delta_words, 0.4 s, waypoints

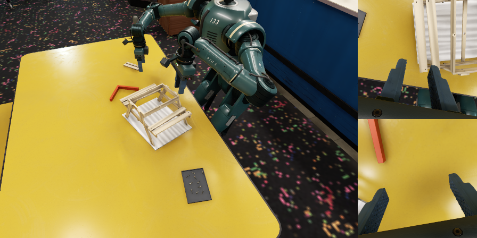R -215 756 1212, -1 100 0, 4 0 100, 84. L 2 572 753, -15 99 -1, -36 -5 93, 31. Base. Camera 885, 0 70 71, 100 0 0

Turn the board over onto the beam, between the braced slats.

R left 55 down 27 away 153 cw 27 L right 0 tipaway 0 B500500500
